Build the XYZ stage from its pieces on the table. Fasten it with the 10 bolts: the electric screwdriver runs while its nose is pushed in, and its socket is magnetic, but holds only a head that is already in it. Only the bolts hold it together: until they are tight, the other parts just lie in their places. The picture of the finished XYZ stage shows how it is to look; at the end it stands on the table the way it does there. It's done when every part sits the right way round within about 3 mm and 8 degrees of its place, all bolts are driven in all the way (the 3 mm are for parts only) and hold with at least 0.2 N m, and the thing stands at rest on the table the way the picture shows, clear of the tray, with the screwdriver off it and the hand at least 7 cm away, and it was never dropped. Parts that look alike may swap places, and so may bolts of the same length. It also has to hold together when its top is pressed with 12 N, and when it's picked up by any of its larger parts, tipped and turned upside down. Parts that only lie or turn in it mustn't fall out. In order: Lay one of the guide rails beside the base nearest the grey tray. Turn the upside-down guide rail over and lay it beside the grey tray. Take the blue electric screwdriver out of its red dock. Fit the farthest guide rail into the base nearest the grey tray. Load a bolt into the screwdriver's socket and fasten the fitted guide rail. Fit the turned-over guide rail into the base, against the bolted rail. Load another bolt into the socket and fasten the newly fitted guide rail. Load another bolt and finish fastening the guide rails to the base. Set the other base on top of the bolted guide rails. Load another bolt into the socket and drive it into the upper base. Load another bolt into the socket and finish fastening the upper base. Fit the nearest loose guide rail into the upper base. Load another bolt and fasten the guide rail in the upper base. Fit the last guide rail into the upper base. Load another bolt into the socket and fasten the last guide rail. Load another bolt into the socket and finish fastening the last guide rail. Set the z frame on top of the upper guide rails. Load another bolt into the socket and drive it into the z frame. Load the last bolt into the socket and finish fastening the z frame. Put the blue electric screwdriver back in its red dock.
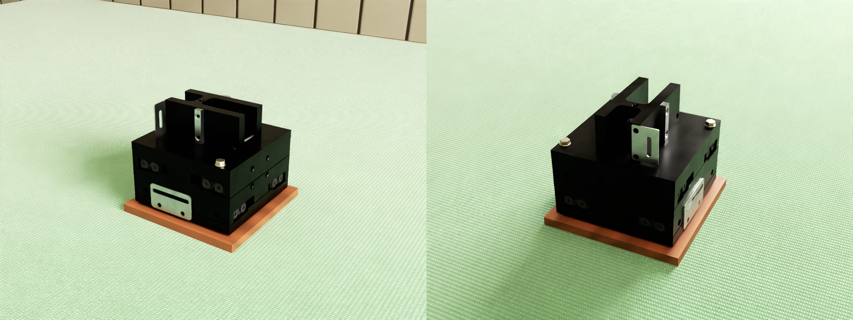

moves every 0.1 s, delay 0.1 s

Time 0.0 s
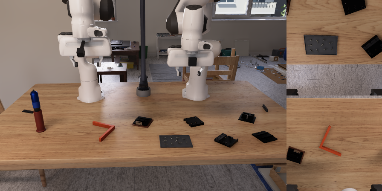C523 R444566484500600500400500496080e415497599 L553584507500600499600500503080e585495616

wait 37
R503504502 L502503500501502500500
R508510506502500500500 L505507500502505500500
R517520511503500500500 L510513500504509500500
R524531517504501500500 L515519499505513499500
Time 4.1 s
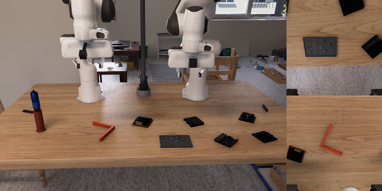C523 R446569485500600502400500496080e416497599 L554586507500600501600500498080e585495615

R530538520505501500500 L518524500506516499500
R531540521506500500500 L518526501507518499500
R531539521506500500500 L518526501507518498500
R532539521505501500500 L519526500506517498500
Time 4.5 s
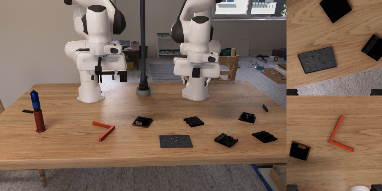C523 R459585494500600510400500497080e418498597 L562596507503599510596500473080e586496609

R533538522505501500500 L519525499506517497500
R531539521506501500500 L519524499506517497500
R531539520506500500500 L518524500506517496500
R531538520505500500500 L519524500506517496500
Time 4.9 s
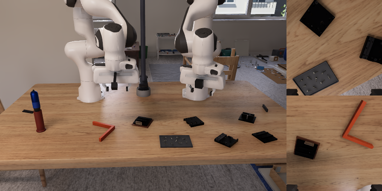C523 R472602503499598518400500499080e422500592 L570607507511598518586500449080e586498601

R531537521505500500500 L518525500505517496500
R530538521506501499500 L518524500505517495500
R531539522506501499500 L515521500504514496500
R532538523505501500500 L511515499502510497500
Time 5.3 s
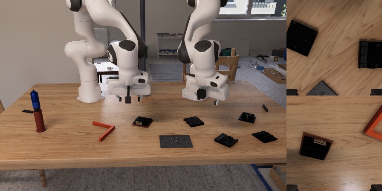C523 R486619512500596526400500500080e428504584 L577617507523595522570500428080e586501594

R531535522505500500500 L506508500501505498500
R526532519504500499500 L502503500
R520524514503500499500 L500501500500500500500
R511513508 L500500500
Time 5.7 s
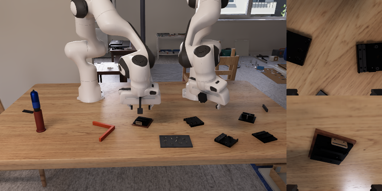C523 R498633521500594533400500500080e434511576 L580620507526594522565500424080e587502591

R505504503501501500500
hold
hold
hold
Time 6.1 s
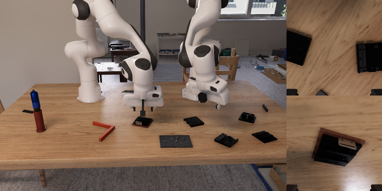C523 R500635523500594535400500501080e436513574 L580620507526594521565500424080e587502591

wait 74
R496494501 L505500502499498500500
R491486503 L512500506499494501500
R482474504 L522501510499489501500
R473465506500499500500 L529503514499485502500
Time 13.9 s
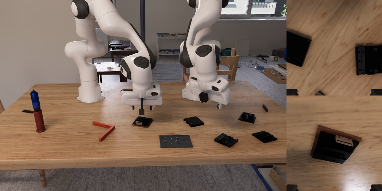C523 R498632523500594534400500501080e435511576 L582620508525594522568499426080e587502592

R465461506 L533503517498482502500
R461464507 L535503518498481502500
R457469509 L535502518498481501500
R454473510501499500500 L536503518498481501500
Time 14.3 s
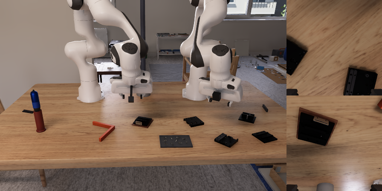C523 R484617526500594534400500500080e427502589 L596622515516596525584500446080e591500597

R452476511 L536503519499481500500
R451479511501499501500 L537503520499481500500
R449480511 L536502520499481500500
R447482512 L536503520500481500500
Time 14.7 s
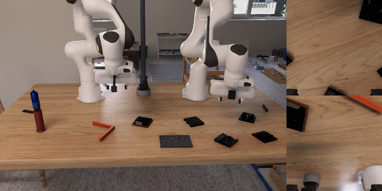C523 R464607530500594534400501499080e419496605 L611623523508596526596499472080e594498601

R447484512500499501500 L536503520500481500500
R448486511 L537503519500481500500
R448488511 L537503518500481500500
R447491512501499501500 L537503519500482500500
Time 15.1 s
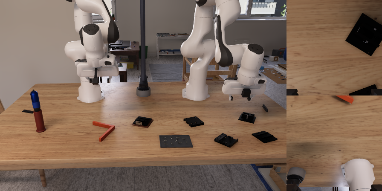C523 R442600535500594533400500498080e413495620 L627624531500596526600500501080e598498604

R447495512 L537503518501481500500
R447497511 L536504517501481500500
R447498511 L535504518502481500500
R446497512500499501500 L535503519502481500500
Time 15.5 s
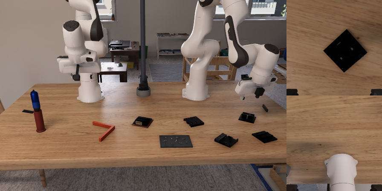C523 R420597540499594534400501497080e410495630 L643626539492596526596500529080e602498604

R445499514 L535503519502481500500
R446501515 L536503518502482501500
R447503514501499501500 L536503518502482501500
R447504512 L534502518502483501500
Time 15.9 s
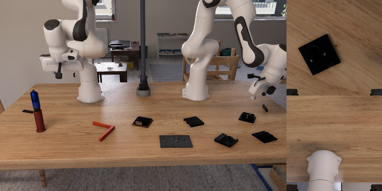C523 R397597545499594534400501496080e409497636 L658627547483595525583500555080e607500602

R447507512500499501500 L526502514502487501500
R448510513 L517501508501492501500
R448512513500499501500 L508500504501496500500
R448513513
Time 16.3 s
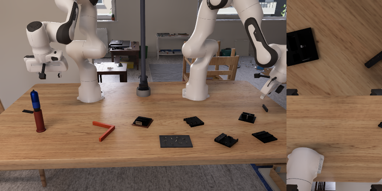C523 R375599550499594534400501494080e408496635 L670628553476594524571500571080e612502599

R448516513
R448519514500499501500
R449523513
R451526510
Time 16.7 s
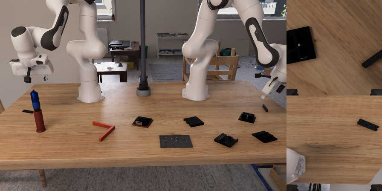C523 R353606556499594534400501493080e405495627 L670628554476594524570499572080e612502599

R456532509
R460536510500499501500
R467536509
R474531506
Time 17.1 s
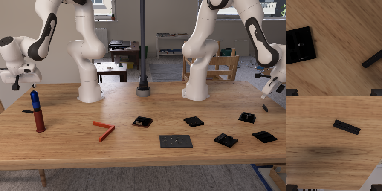C523 R334619560499594534400502492080e398496611 L670628554476594524570499572080e612502599

R484520504
R492509502
hold
hold
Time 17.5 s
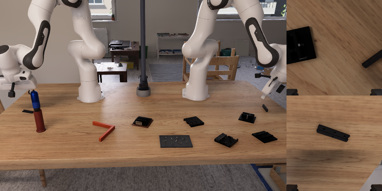C523 R326628562498594534400501492080e393498601 L670628554476594524570499572080e612502599

hold
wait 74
L500501498
L497501490
L494502480
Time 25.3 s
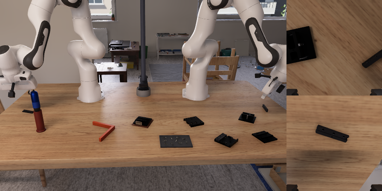C523 R326628562498594534400501492080e393498601 L670628553476594524570499572080e612502599

L490504466500501500500
R500500500 L487505456
L484506450
L486506449499501500500
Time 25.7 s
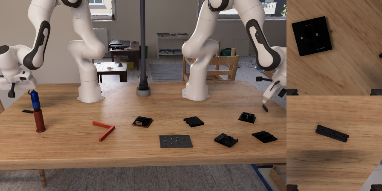C523 R326628562498594534400501492080e393498601 L666630540477594524570499571080e612505592

L486507447499502500500
L487507447
L486506448500501500500
L486505449
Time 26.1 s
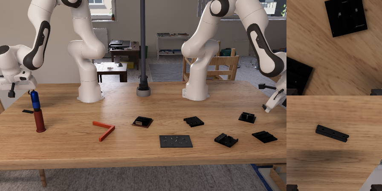C523 R326628562498594534400501492080e393498601 L660632517477594524571500570080e613512580

L486505449499501500500
L487506453
L490505464499501500500
L493504476
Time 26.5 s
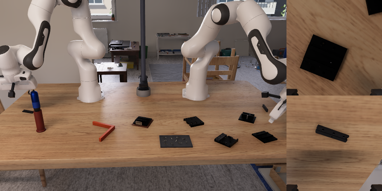C523 R326628562498594534400500492080e393498601 L655634496477594524572500569080e613521569

L497502488
hold
L501499500500500500500
hold
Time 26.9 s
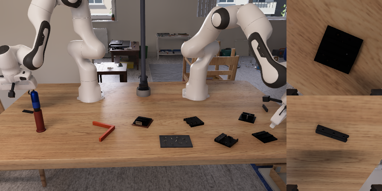C523 R326628562498594534400501492080e393498601 L653636489477594524573500569080e613525566

hold
hold
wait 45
R500501500500498500460
R500504501498493500460
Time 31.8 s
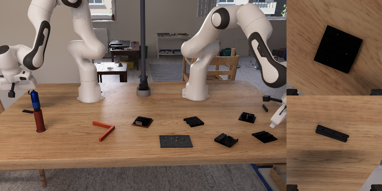C523 R326628562498594534400501492080e393498601 L653635489477594524573500569080e613524566

R500508502496486499460
R500512504493478498500
R500517505491471497466
R500519506491468496500
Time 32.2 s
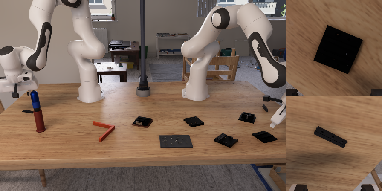C523 R326631563493596528404501472052e393498601 L653635489477594524573500569080e613524566

R501519506491468495500
R502519506492469495500
R502519507493469494500e485506495
R501519507494469493500
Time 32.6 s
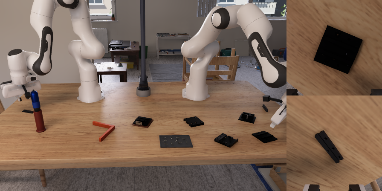C523 R327639565491599511429501430032e389500599 L653635489477594524573500569080e613524566

R501520506494471492500e476508501
R502522504496478494500
R501522502497486496500
R500518500
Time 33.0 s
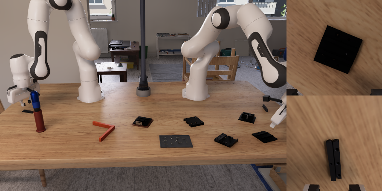C523 R327648567499600501463500407032e380503598 L653635489477594524573500569080e613524566

R499512500500499500500
hold
R500501500
R500500500
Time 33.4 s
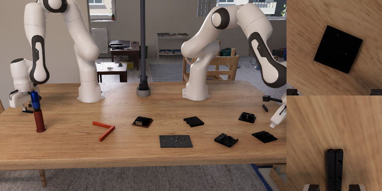C523 R327654568500600500469500405032e375506596 L653635489478594524573500569080e613524566

hold
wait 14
R499501500
R499502500
R500504500
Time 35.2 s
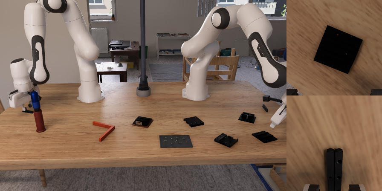C523 R327654568500600500468500405032e374507596 L653635489477594524573500569080e613524566

R500506500
R499506500
R499505500
R499504500
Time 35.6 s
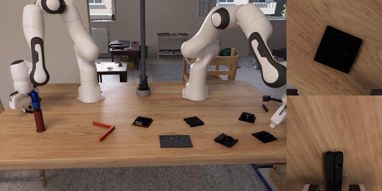C523 R327656567500600500468500405032e372508595 L653635489477594524573500569080e613524566

R500504500
R499503500
R499503500
R500503500
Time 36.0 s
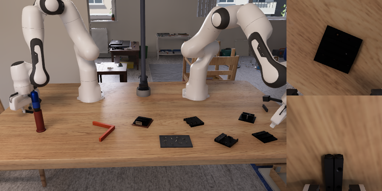C523 R327658567500600500468500405032e371509594 L653635489477594524573500569080e613524566

hold
R500502500
hold
R500501501
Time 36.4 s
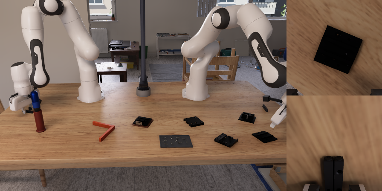C523 R327659567500600500468500405032e370510593 L653635489477594524573500569080e613524566

hold
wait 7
R500501500500500500477
hold
R500500500
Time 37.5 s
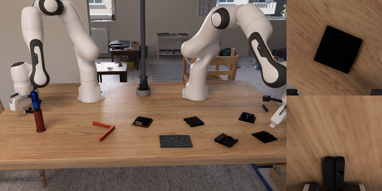C523 R327659568500600500468500405032e370510593 L653635489477594524573500569080e613524566

hold
hold
hold
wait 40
R500498500
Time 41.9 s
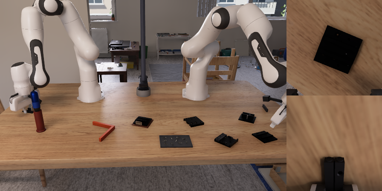C523 R327659568500600500468500405018e370510593 L653635489477594524573500569080e613524566

R500494500
R500487500500499500500
R501479499
R502469497500497500500
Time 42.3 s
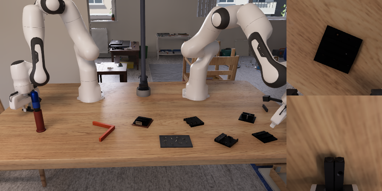C523 R327655568500600500469500405018e372508595 L653635489477594524573500569080e613524566

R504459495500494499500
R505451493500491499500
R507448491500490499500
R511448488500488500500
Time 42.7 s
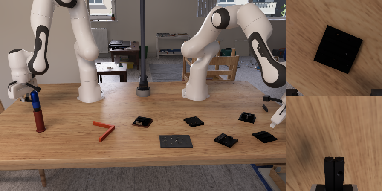C523 R329637565500600500479500402018e387499604 L653635489477594524573500569080e613524566

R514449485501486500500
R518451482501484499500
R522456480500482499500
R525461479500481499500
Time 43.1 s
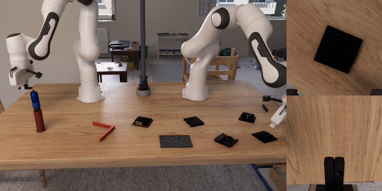C523 R335616559500600500501500400018e408495615 L653635489477594524573500569080e613524566

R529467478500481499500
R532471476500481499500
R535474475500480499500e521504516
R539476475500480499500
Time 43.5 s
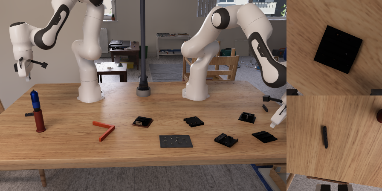C523 R348602549500600500529500404008e420495624 L653635489477594524573500569080e613524566

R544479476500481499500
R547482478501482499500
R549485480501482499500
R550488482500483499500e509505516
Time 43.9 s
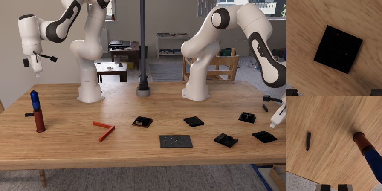C523 R366593540500600501554501416008e427497632 L653635489477594524573500569080e613524566

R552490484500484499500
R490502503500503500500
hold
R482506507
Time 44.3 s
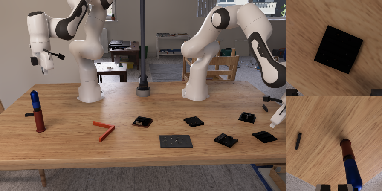C523 R372592538499600501560502420008e429499637 L652635489478594525573500568080e613524566

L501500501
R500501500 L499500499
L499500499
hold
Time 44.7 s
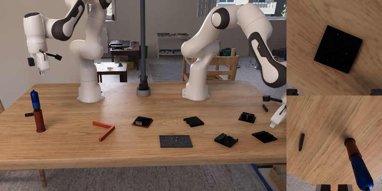C523 R372592538500600501560501420008e428498635 L653635489477594524573500569080e613524566

hold
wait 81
R499501501500502500540
R496503502500506500540
R491506503500513500540
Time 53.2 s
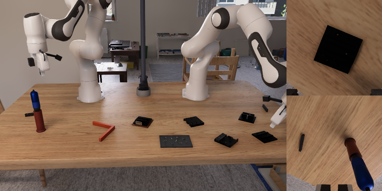C523 R371592538500600501558501419013e428498635 L653635489477594524573500569080e613524566

R485512505499522499540
R481518507499530499540
R478523508499534500531
R477526508499534500500
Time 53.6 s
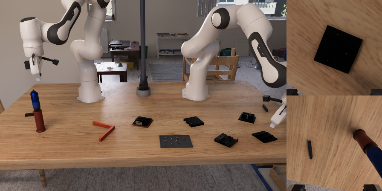C523 R365598540501600500525500403071e427497631 L653635489477594524573500569080e613524566

R478529510499534500500e490496476
R479531511499534501500
R480532511498534501500
R480534512498534501500
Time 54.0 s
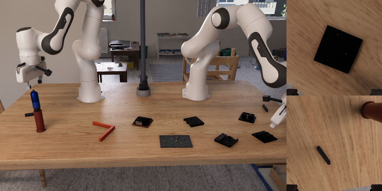C523 R355611545500600498474498404080e422495621 L653635489478594524573500569080e613524566

R480535512499534501500
R480536512500534502500
R481539513499534502500
R482543513499533502500
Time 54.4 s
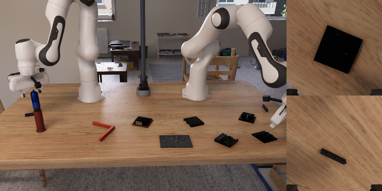C523 R347626550498600497429497430080e409495610 L653635489478594524573500569080e613524566

R483545512499531502500
R486543509499526501500
R491537506499516500500
R496529503499508500500
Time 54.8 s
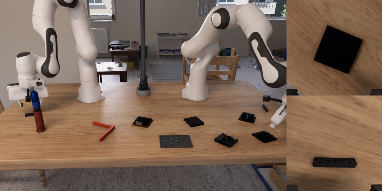C523 R340644554495600498406495466080e387500601 L653635489478594525573500569080e613524566

R498518501
R499508500500500501500 L500500500
hold
hold
